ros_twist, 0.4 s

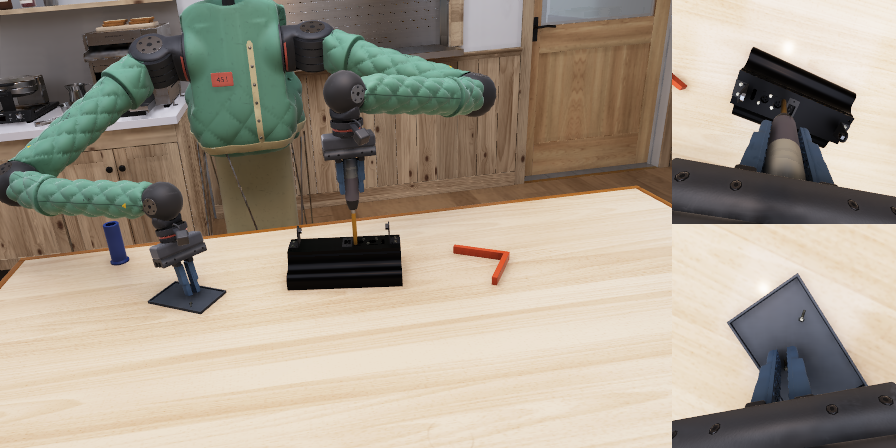R 750 -131 17, 20 16 -97, 62 -79 0, 10. L 739 252 213, 1 0 -100, -1 -100 0, 31. Base. Camera 1909 113 635, -92 8 -39, 12 99 -8

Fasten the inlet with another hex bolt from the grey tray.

right_twist: {linear: {x: 0.000, y: 0.001, z: -0.002}, angular: {x: 0.00, y: 0.00, z: 0.00}}
right_gripper: {position: 0.010}
left_twist: {linear: {x: 0.000, y: 0.001, z: -0.002}, angular: {x: 0.00, y: 0.00, z: 0.00}}
left_gripper: {position: 0.021}
cmd_vel: {linear: {x: 0.000, y: 0.000}, angular: {z: 0.000}}
